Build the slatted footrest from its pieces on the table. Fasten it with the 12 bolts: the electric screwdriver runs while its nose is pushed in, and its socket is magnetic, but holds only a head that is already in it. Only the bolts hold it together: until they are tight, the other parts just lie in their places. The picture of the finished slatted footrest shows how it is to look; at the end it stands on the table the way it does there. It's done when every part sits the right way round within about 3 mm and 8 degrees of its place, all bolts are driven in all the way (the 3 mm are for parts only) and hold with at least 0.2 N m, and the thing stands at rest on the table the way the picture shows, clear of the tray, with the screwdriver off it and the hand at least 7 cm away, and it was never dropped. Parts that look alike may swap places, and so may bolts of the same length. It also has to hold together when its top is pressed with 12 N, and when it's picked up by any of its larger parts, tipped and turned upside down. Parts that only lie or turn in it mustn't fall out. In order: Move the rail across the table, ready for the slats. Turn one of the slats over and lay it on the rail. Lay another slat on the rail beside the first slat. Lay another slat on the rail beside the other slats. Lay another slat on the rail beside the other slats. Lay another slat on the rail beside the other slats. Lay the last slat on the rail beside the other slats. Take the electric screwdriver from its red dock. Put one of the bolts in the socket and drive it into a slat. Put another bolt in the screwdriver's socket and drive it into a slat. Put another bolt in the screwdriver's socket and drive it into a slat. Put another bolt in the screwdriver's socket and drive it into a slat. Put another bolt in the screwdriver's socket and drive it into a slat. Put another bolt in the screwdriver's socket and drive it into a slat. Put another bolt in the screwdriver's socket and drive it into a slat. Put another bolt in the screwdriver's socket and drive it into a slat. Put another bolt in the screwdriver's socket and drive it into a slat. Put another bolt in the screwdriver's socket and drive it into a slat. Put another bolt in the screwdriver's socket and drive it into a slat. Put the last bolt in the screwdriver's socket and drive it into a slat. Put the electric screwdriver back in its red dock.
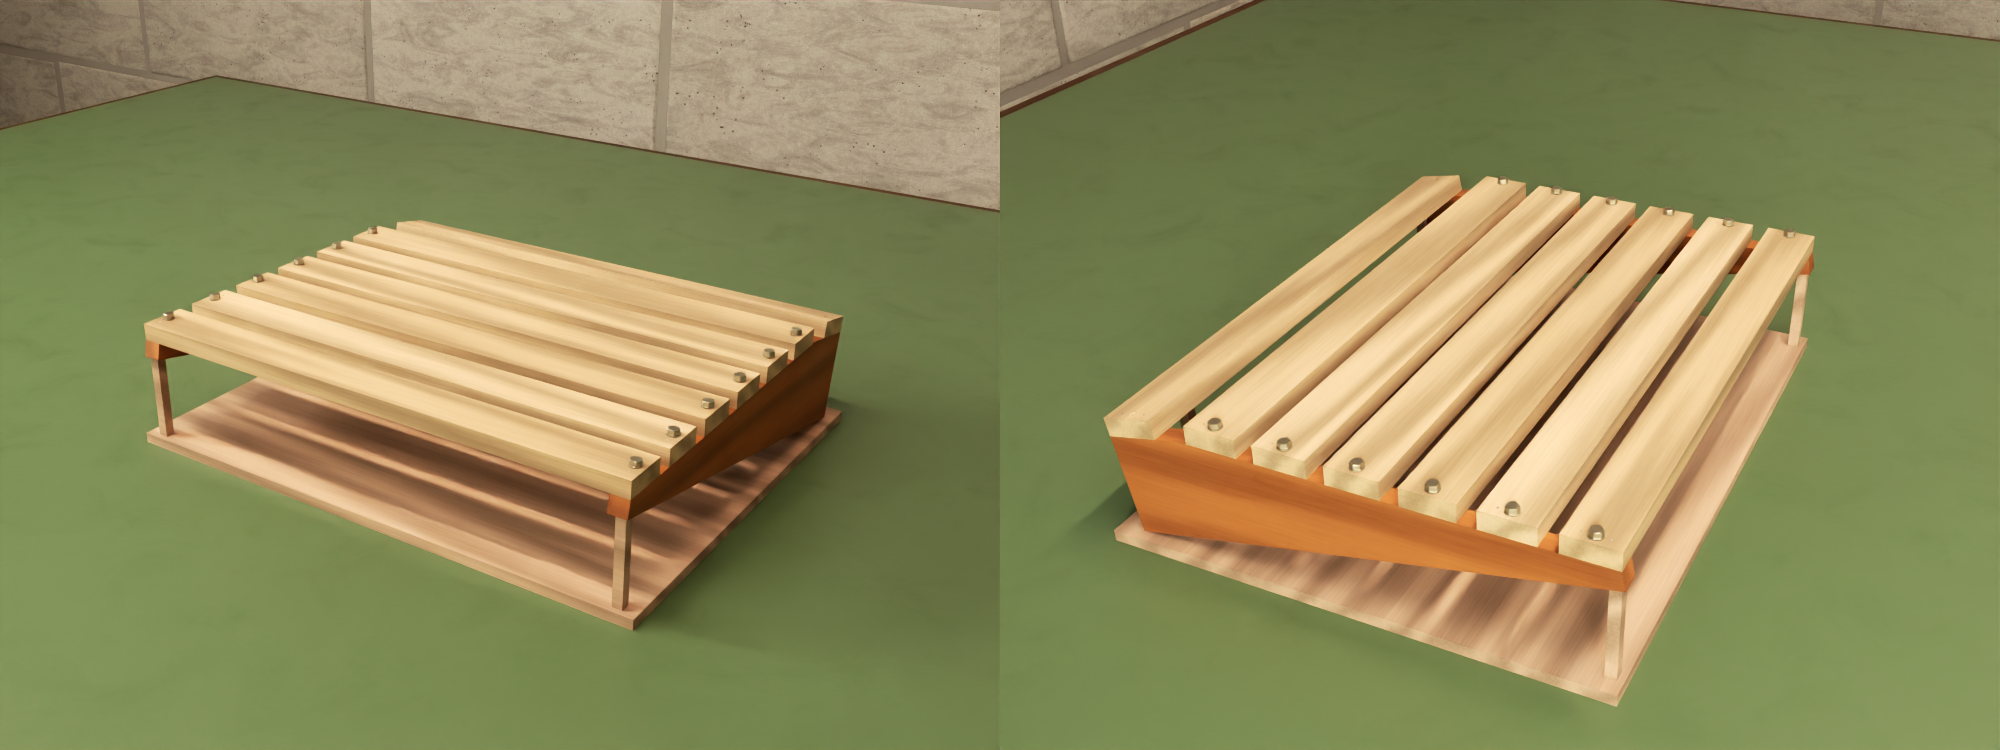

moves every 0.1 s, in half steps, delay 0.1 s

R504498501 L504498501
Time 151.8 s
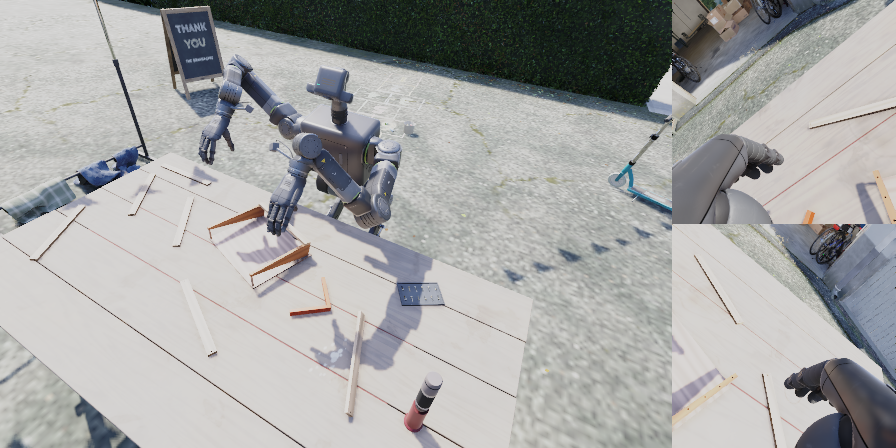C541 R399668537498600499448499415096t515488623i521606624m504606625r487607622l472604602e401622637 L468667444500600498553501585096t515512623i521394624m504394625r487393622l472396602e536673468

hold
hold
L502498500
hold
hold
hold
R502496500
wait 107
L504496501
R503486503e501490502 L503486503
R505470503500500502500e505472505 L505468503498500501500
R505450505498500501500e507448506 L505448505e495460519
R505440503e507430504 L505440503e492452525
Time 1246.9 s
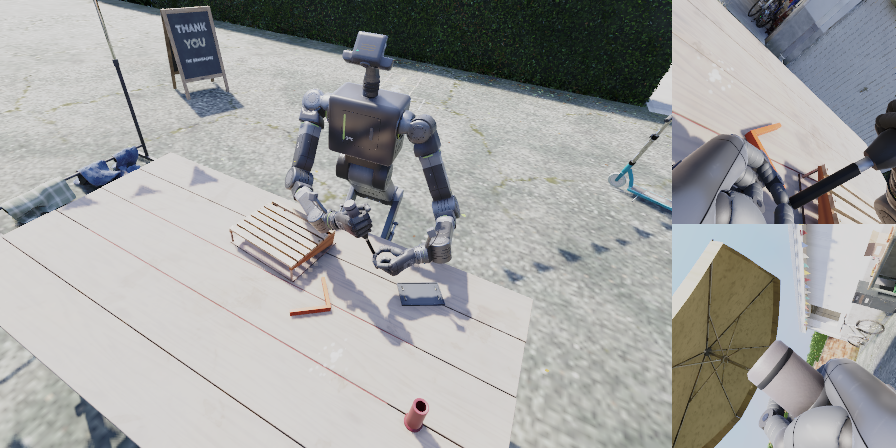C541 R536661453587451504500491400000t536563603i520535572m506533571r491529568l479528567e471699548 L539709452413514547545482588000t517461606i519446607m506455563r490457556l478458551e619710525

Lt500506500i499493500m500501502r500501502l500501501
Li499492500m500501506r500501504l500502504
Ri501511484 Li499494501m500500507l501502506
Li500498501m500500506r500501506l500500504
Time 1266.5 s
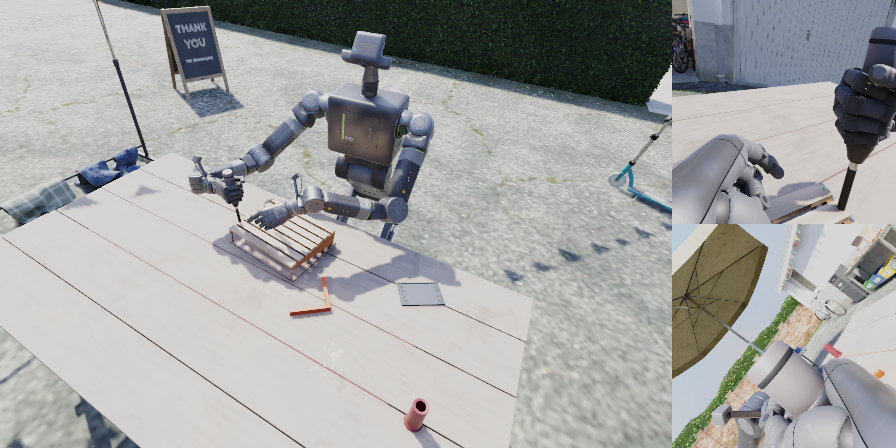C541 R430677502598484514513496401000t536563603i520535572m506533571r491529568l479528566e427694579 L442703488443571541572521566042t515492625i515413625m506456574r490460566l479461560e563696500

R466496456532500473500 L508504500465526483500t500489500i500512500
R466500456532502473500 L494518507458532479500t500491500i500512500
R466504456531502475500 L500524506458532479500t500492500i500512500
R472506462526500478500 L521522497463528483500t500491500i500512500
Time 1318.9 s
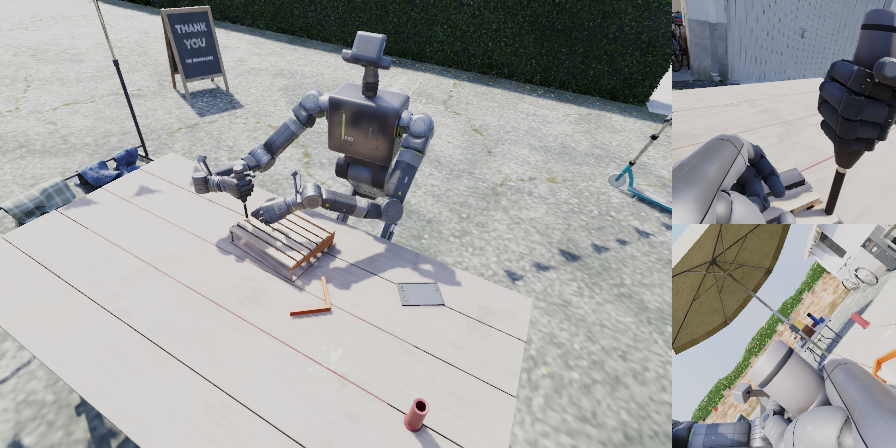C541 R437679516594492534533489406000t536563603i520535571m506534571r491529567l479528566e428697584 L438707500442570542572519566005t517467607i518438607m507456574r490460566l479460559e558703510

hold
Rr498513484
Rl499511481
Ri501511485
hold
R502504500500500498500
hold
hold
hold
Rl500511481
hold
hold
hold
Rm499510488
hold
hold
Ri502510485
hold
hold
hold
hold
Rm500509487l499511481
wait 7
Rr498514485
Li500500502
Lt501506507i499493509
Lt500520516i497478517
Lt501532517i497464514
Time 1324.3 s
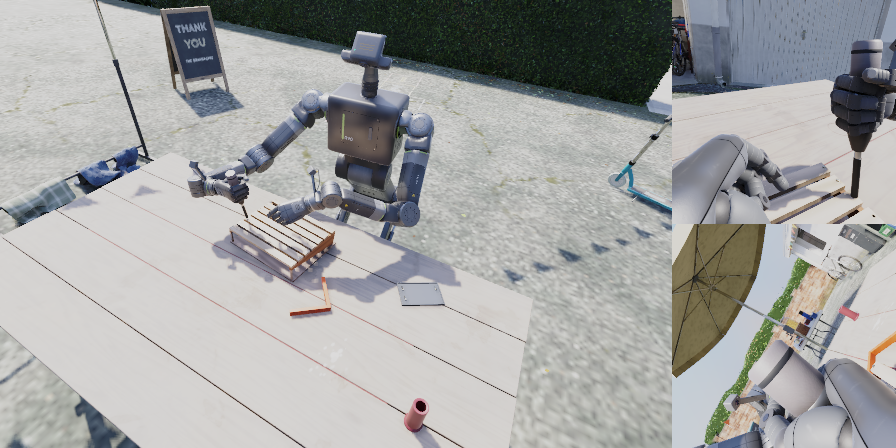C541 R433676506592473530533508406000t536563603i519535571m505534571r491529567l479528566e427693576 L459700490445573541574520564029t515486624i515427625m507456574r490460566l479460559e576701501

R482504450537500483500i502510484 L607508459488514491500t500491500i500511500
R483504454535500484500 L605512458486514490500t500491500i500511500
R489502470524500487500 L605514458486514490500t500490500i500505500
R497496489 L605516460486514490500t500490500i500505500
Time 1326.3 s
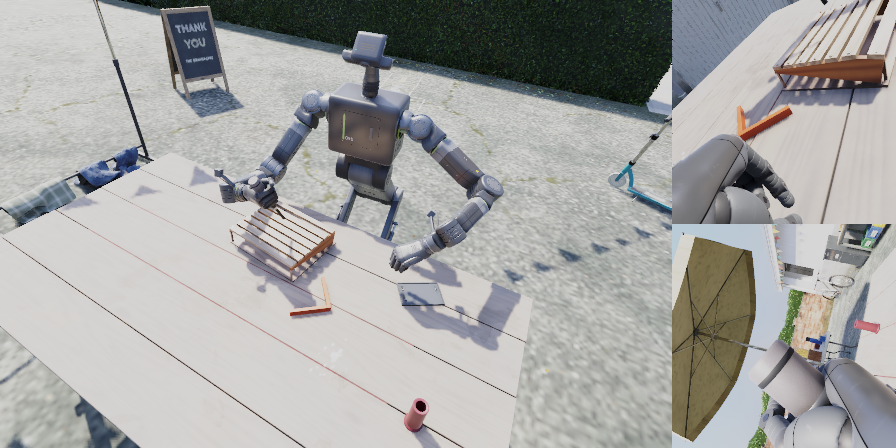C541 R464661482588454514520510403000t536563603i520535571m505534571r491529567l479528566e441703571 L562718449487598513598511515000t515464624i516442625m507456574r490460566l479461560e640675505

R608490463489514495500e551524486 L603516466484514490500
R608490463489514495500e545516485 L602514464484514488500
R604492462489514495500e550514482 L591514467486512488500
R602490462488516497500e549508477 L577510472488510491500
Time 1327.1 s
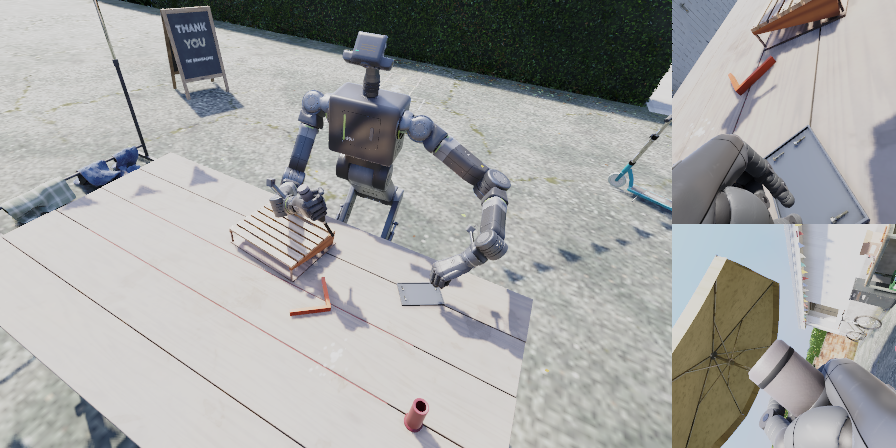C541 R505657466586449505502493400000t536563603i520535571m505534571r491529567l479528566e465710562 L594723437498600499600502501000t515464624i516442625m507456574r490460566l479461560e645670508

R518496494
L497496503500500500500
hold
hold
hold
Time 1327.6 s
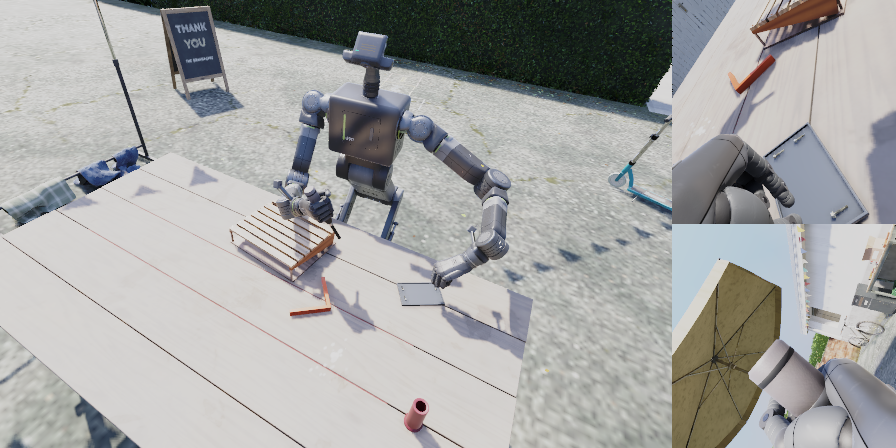C541 R507657465586449504501493400000t536563603i520535571m505534571r491529567l479528566e467710561 L594723437498600499600502501000t515464624i516442625m507456574r490460566l479461560e646670508

R499496504500500502500
hold
hold
Rm500510488
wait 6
Ri501510485
hold
hold
hold
hold
Rm500509487
hold
Lt500499500i500501500
L499502506t500495500i500505500
L500506510499500504500
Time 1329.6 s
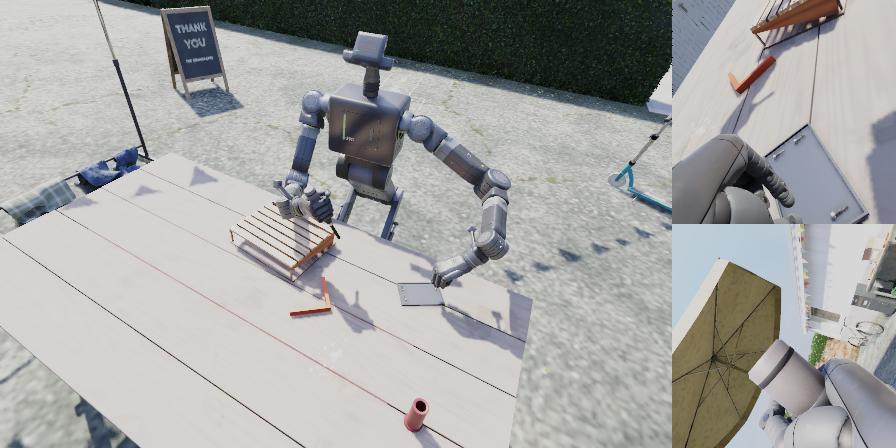C541 R507657465586449504501493400000t536563603i519535571m506534571r491529567l479528566e467710561 L594723437498600499600502501000t515464624i516442625m507456574r490460566l479461560e646670508

L501514519500500508500t500495500i501505500
L505524528500500510500t500499499i500502499
Ri502510485 L506530533500500510500t501494498i501507498m500500499r500500499l500500499
Rr499513485 L507532531500500510500t501489496i502511496m500500497r500500497l500500497
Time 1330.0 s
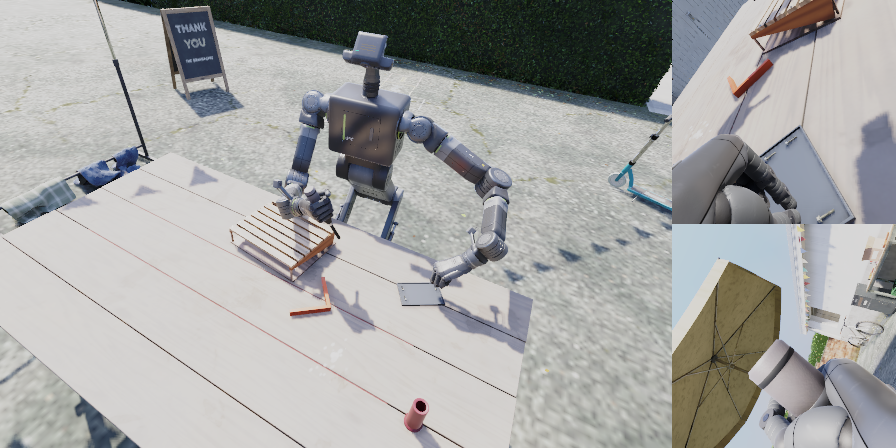C541 R507657465586449504501493400000t536563603i519535571m506534571r491529567l479528566e467710561 L595728442492600498600508501000t515459624i516447625m507456574r490460566l479461560e649670512

L504528524500500508500t501488496i502512496l501500497
L502522515499500506500m500500497r500500497
L500512508m500500497r500500497l501499497
L499506504m500500497r500500497l500500497
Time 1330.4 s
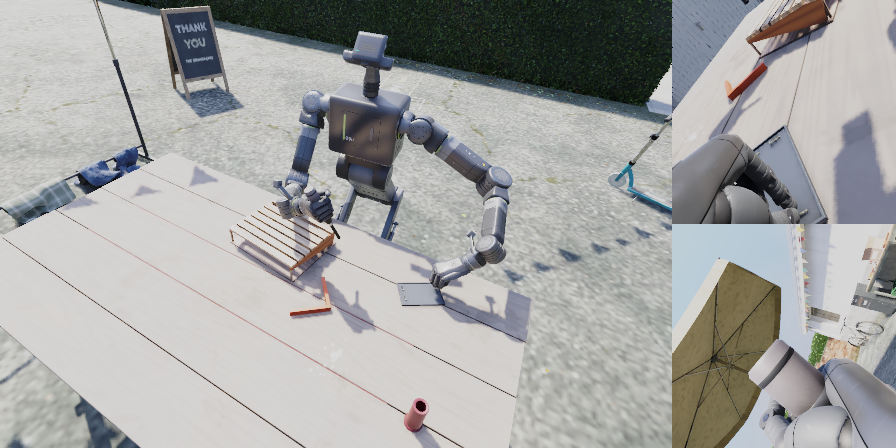C541 R507657465586449504501493400000t536563603i520535571m506534571r491529567l479528566e467710561 L595733445488599498599512501000t515458624i517448625m507456570r490460563l480461557e650671515

Lm500500497r500500497
Lm500500497r500500497l500500498
L500498502m500500497l500499498
Lm500500497r500499498
Lm500500497l500499499
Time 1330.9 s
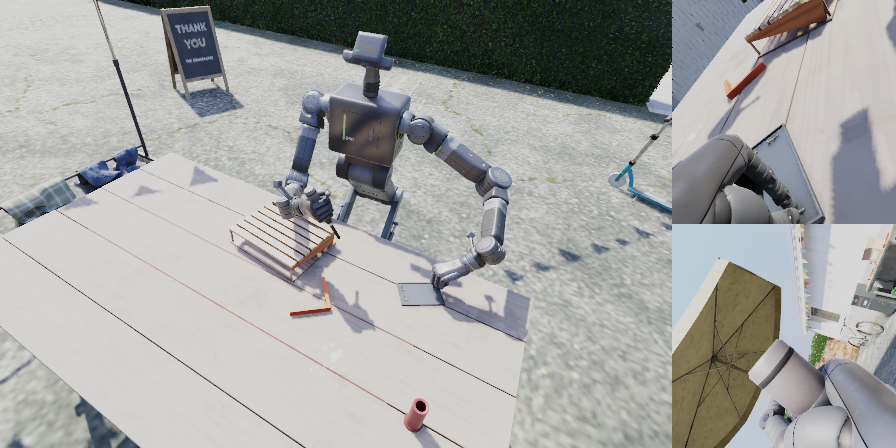C541 R507657465586449504501493400000t536563603i520535571m506534571r491529567l479528566e467710561 L595734445488599498599512501000t515458624i517448625m507456565r491460558l479460552e650671515

Lm500499498r499499499l500499499
Lr499499499
L500498502m500499499l500499499
L500500502r500499499
Lr500499499l500499499
L499500504r500499499
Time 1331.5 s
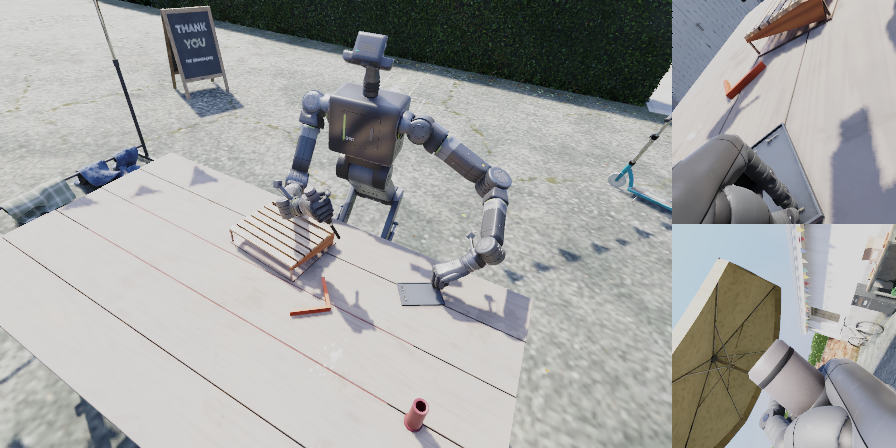C541 R507657465586449504501493400000t536563603i520535571m506534571r491529567l479528566e467710561 L595734445488599498599512501000t515458624i517448625m507455563r490458557l478458551e650672515

L498500501500502500500r500498499
L498502501500506500500t502490497i502510496
Rr498513485 L496502499500512500500t501494498i501506498m500500502r500500501l500501501
Rm499510488 L495502497500520500500m500501503r500501502l501501502
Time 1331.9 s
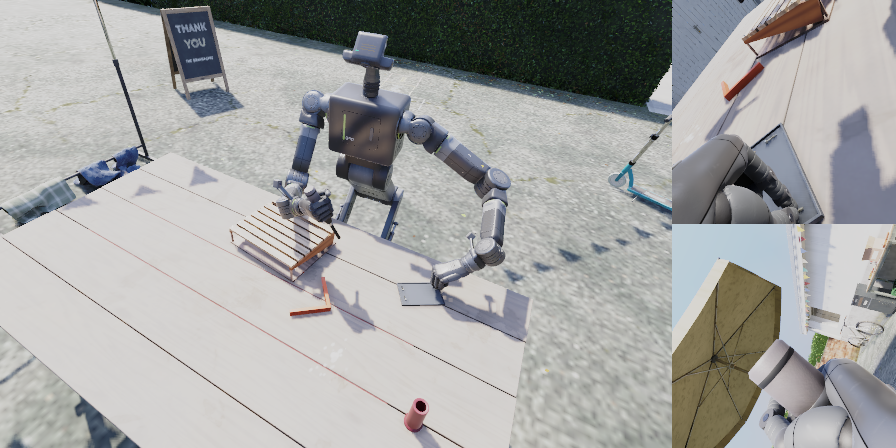C541 R507657465586449504501493400000t536563603i520535571m506534571r491529567l479528566e467710561 L595735445488599498599512497000t515457624i517449625m507455563r490457556l478458551e648673514

L491502494500526500500r500501503
L490502491500532500500m500501502l501501502
L490502491500536500500m500500502
L490500491500540500500
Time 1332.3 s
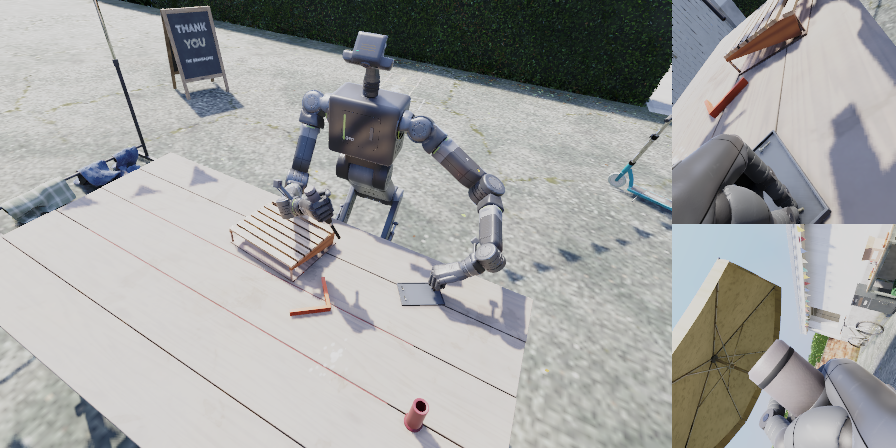C541 R507657465586449504501493400000t536563603i520535571m505534571r491529567l479528566e467710561 L594735444487599500597513480000t515457623i517449625m507456566r490458559l479460553e643676509

L488500491500540498500
L488500491500536498500
L490500491500532500500r500500501
Rm500509487 L493500496500524500500
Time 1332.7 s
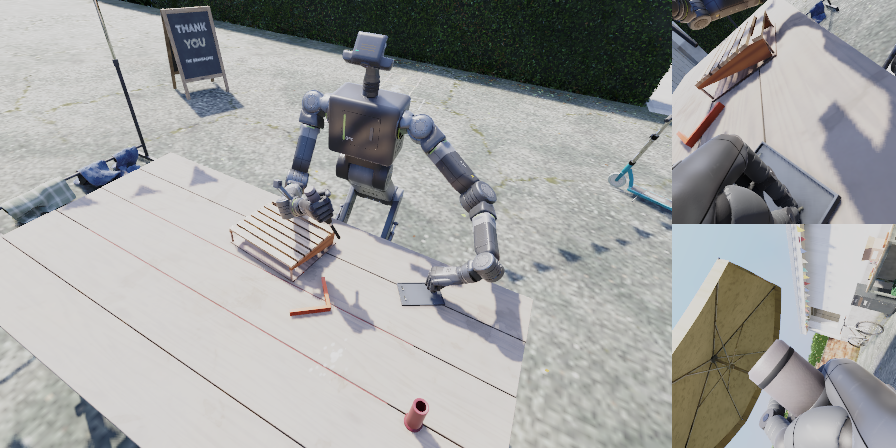C541 R507657465586449504501493400000t536563603i520535571m505534571r491529567l479528566e467710561 L592735442488599504588513454000t515457623i517449625m507456567r490458559l479460554e631678499

L496500499500516500500
L498500501
hold
hold
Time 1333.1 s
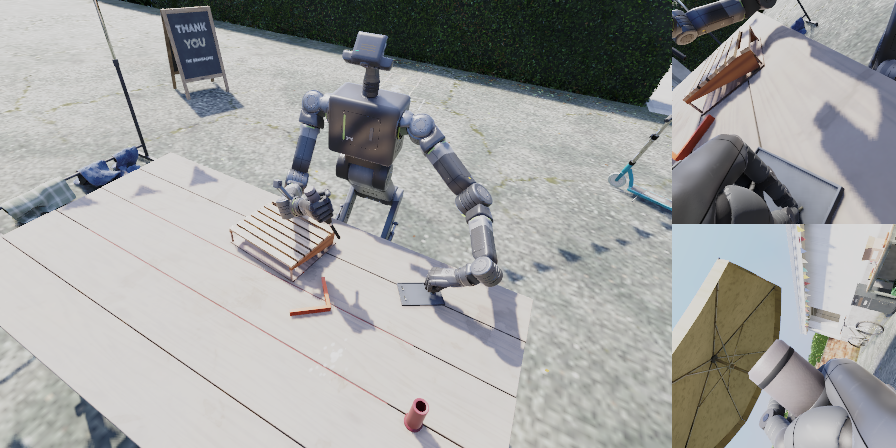C541 R507657465586449504501493400000t536563603i520535571m505534571r491529567l479528566e467710561 L591735441488599505584513448000t515457623i517449625m507456567r490458560l479460554e628678497

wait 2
Le483524504
hold
L499502504
hold
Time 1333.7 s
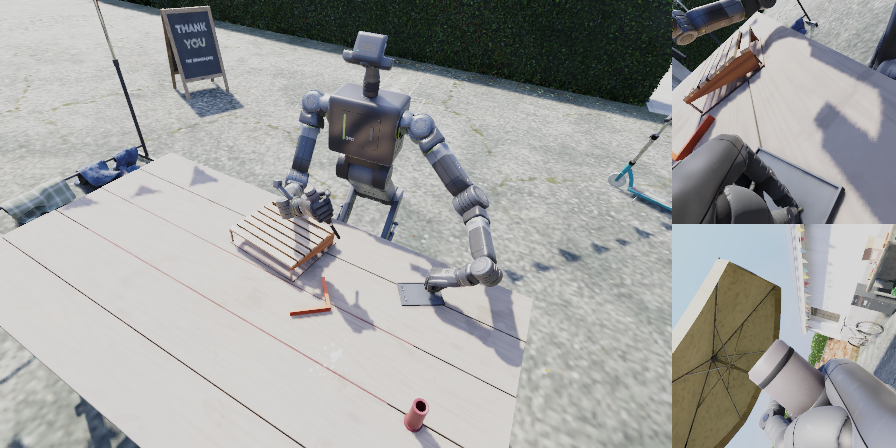C541 R507657465586449504501493400000t536563603i520535571m505534571r491529567l479528566e467710561 L591735441488599505584513448000t515457623i517449625m507456567r490458560l479460554e626681498

Lt501495499
hold
hold
L500500502t501496499i501506498l500500501
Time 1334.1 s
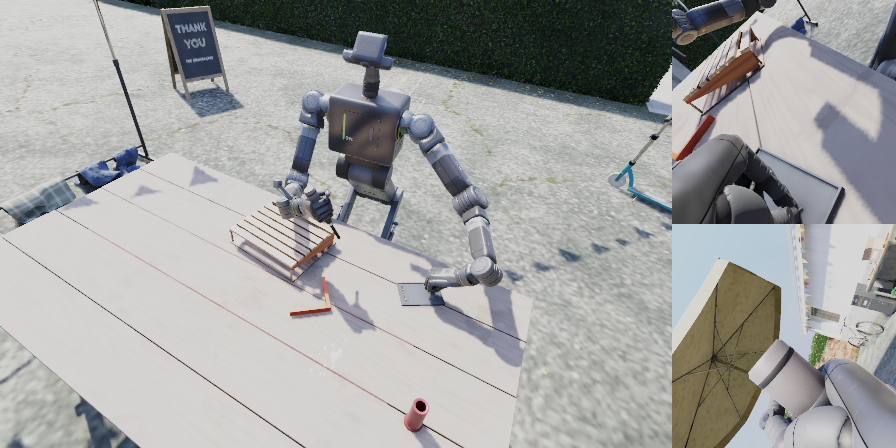C541 R507657465586449504501493400000t536563603i520535571m505534571r491529567l479528566e467710561 L591734441488599505584513448000t514456624i517449625m507456567r490458560l479460554e626681498

L500496502t501500499i500501499m500500503r500501502l500500502
Rl500511481 L499492504t501506500i500495500m500500506r500500502l500501504
L499484504500494498500t500509501i499492500r500503504l500500503
L499480504500484498500m499500505r500502504l500500503
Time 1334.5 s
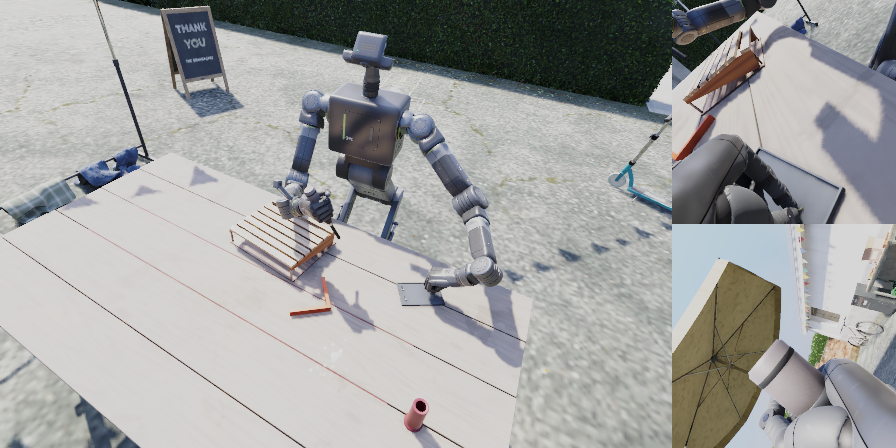C541 R507657465586449504501493400000t536563603i520535571m505534571r491529567l479528566e467710561 L591734441488599505584513448000t515459624i517447625m507456571r490459562l479461556e627681498

L499480504500468498500l500500502
Rm500510488 L499484504501454496500t500502500
L501490504503442497500r500499501
Rr499513485 L500494502503432497500l500500501
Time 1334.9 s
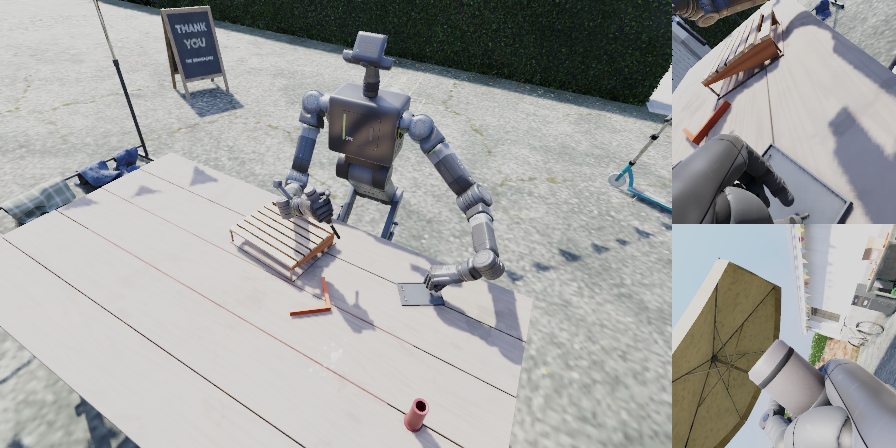C541 R507657465586449504501493400000t536563603i520535571m505534571r491529567l479528566e467710562 L591731441490599504595511470002t515466625i516441625m506456575r490461565l478461559e635682505

L501496502505428495500
L500496502505426495500e557484553
L499496504503426495500
L499498504503426495500
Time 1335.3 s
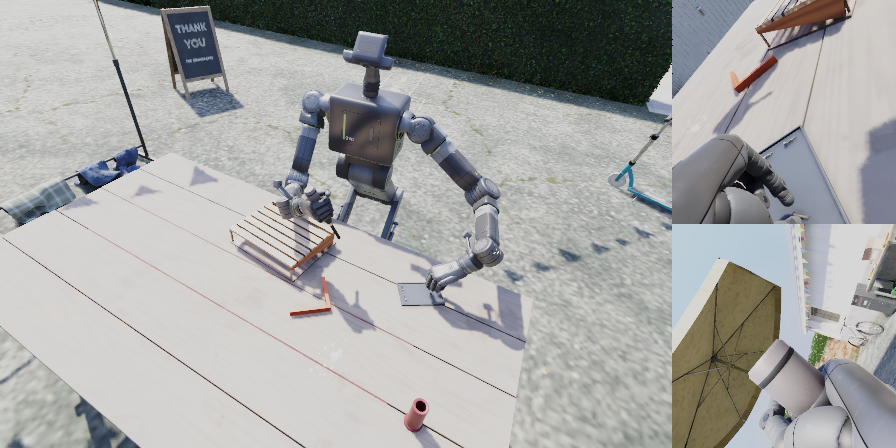C541 R507657465586449504501493400000t536563603i520535571m506534571r491529567l479528566e467710561 L592731440491600503599508512002t515466624i516441625m506456575r490460566l478461560e643680513

L501496502503428497500
Rm500509487 L501496502503426497500
L503494505503426497500
L503494505503426497500e522470518
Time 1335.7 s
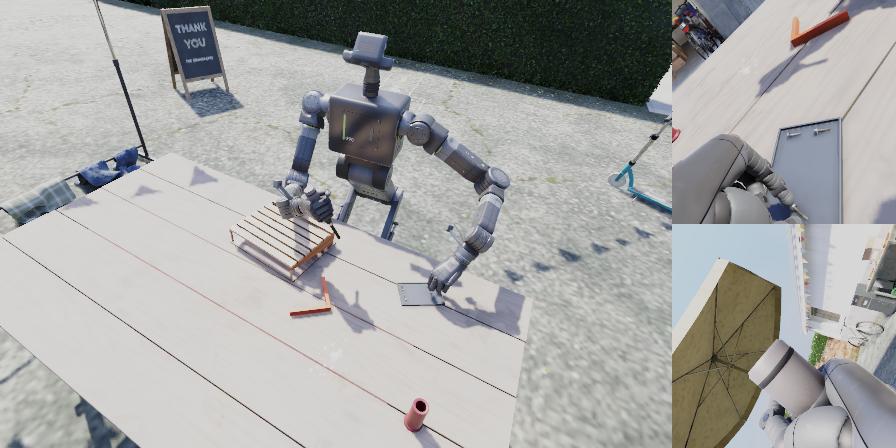C541 R507657465586449504501493400000t536563603i520535571m506534571r491529567l479528566e467710561 L593731439494600501581504559002t515466624i516441625m506456575r490460566l478461560e652674521

L505492505501426496500
L507492506501426496500
Rl499511482 L509488506501426496500e490538516
L511490507500426498500
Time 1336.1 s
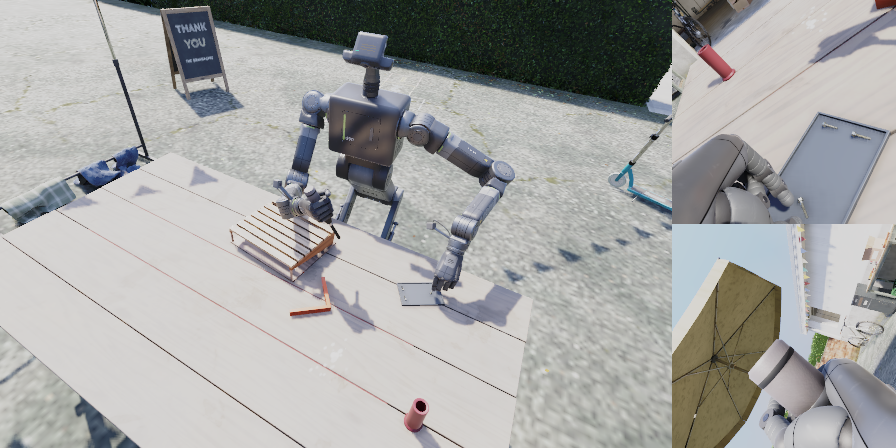C541 R507657465586449504501493400000t536563603i520535571m506534571r491529567l479528566e467710561 L595730439496600500542501591002t515466624i516441625m506456575r490460566l478461560e655670524

L511490505499424496500
R500496502 L511492505501424496500
L511492507501426496500
L511492507501430496500
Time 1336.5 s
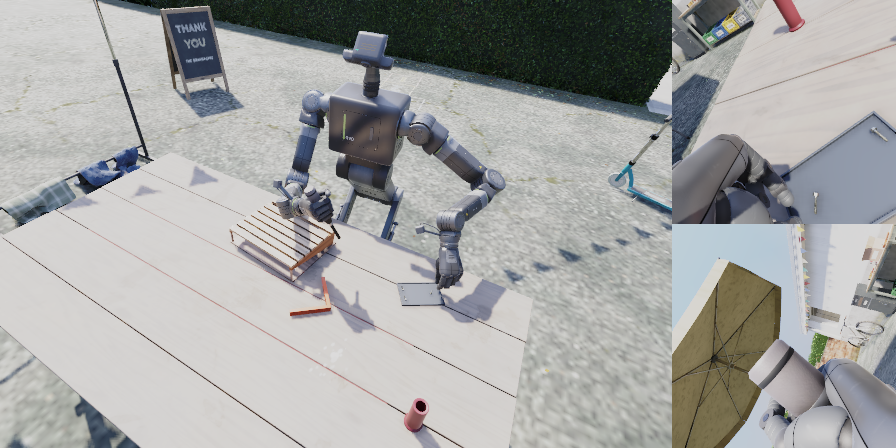C541 R507657465586449504501493400000t536563603i520535571m506534571r491529567l479528566e467709561 L599728440498600499486501599002t515466624i516441625m506456575r490460566l478461560e648684525

L509492506501436496500
Rr498513485 L505494505503446497500
L503496503503462497500
L501496502502478499500
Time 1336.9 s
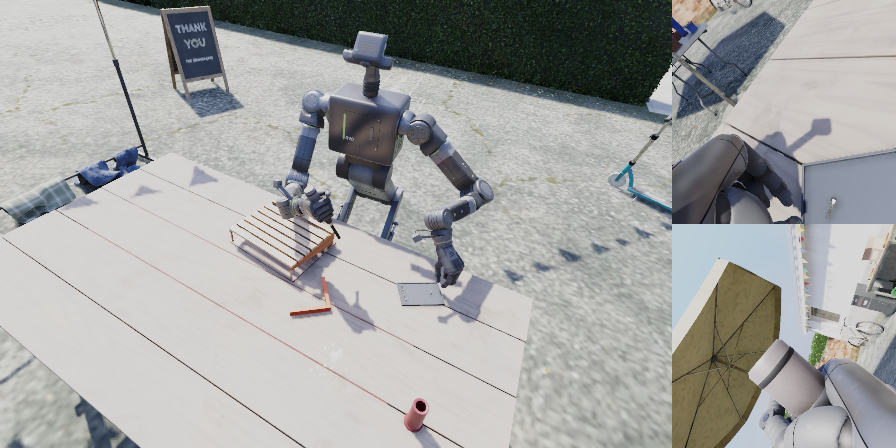C541 R507657465586449504501493400000t536563603i520535571m506534571r491529567l479528566e467709561 L602727442500600499450501587002t515466624i516441625m506456575r490460566l478461560e642690522

L501498504502490499500
L499498504
hold
hold
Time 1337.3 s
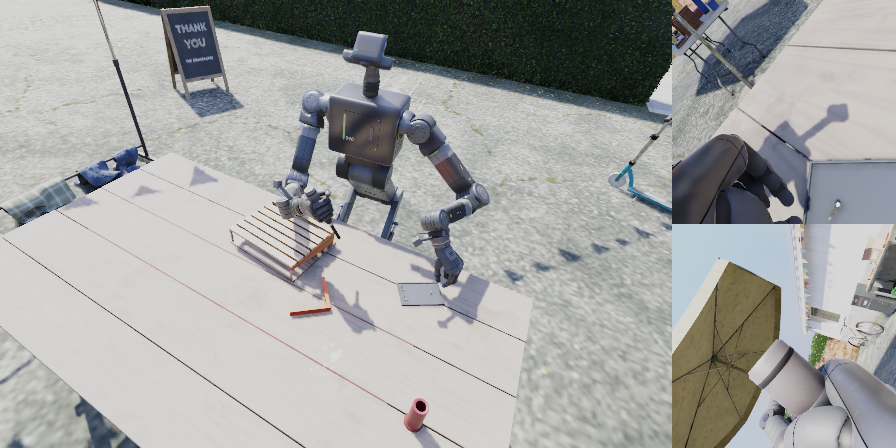C541 R507657465586449504501493400000t536563603i520535571m506534571r491529567l479528566e467709561 L602727442501600500442501581002t515466624i516441625m506456575r490460566l478461560e639692520

hold
hold
hold
hold
Rl499510481
hold
hold
hold
hold
hold
Rl500511481
hold
hold
Ri501510485
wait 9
Lt500502501i499496501
Lt500514503i499483503
Lt500530502i499467502
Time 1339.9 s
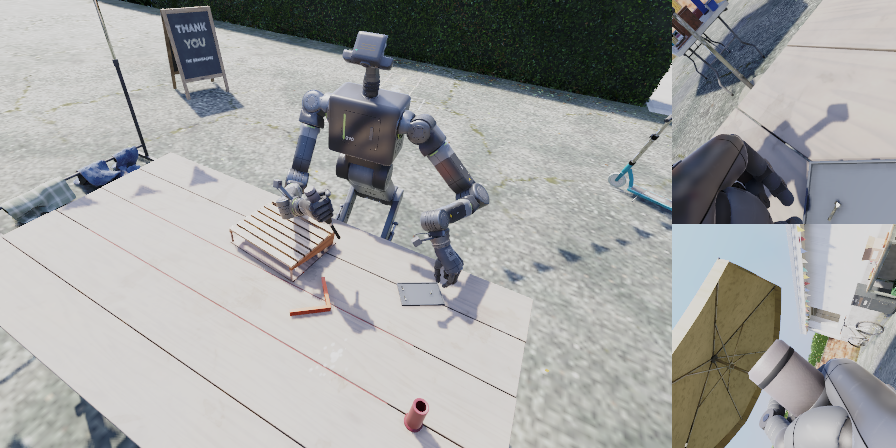C541 R507657465586449504501493400000t536563603i519535571m506534571r491529567l479528566e467709561 L602727442501600500442501581008t514469626i515436627m506456575r490460566l478461560e639692520

Lt500539498i499460497
Rr499513485 Lt501533496i501470495
Ri502510485m499510488
hold
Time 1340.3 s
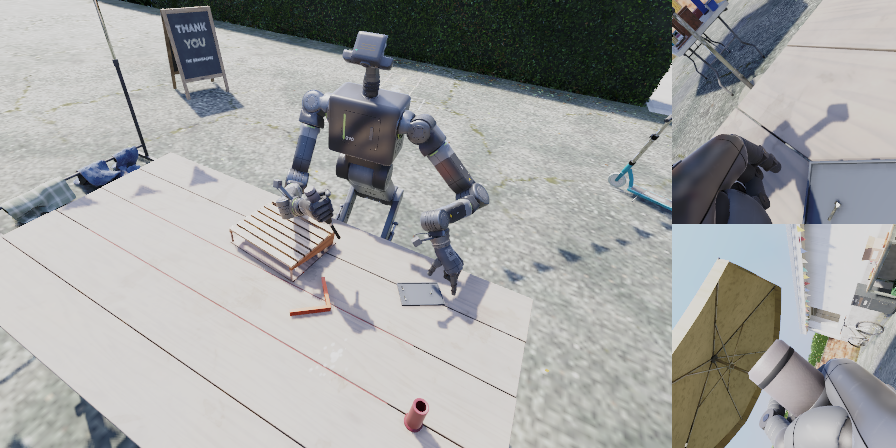C541 R507657465586449504501493400000t536563603i519535571m505534571r491529567l479528566e467709561 L602727442501600500442501581068t515509624i515396624m506456575r490460566l478461560e639692520

Lt500503499i500498500
hold
Lt500493501i500511502
Lt500487501i500517500
Lt500485500i500516497
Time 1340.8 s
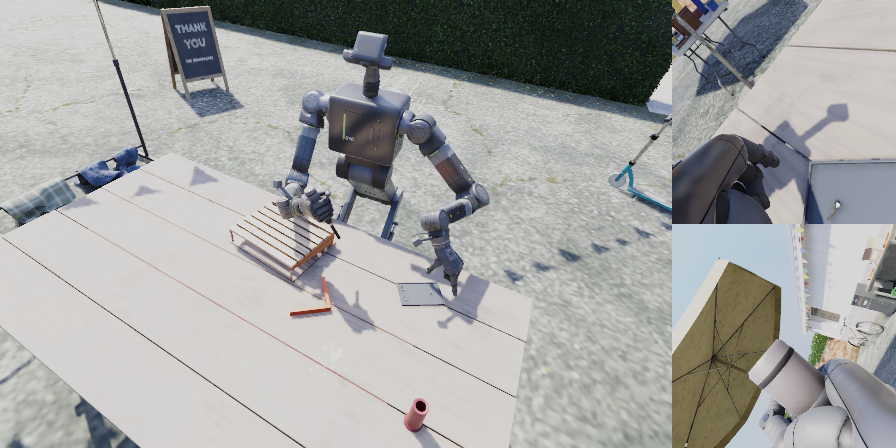C541 R507657465586449504501493400000t536563603i520535571m505534571r491529567l479528566e467709561 L602727442501600500442501581065t515508624i515401625m506456575r490460566l478461560e639692520

Lt500488495i500512490
Lt499488488i500512484
Rm500509487 Lt501488484i501511487
Lt501490487i501510492
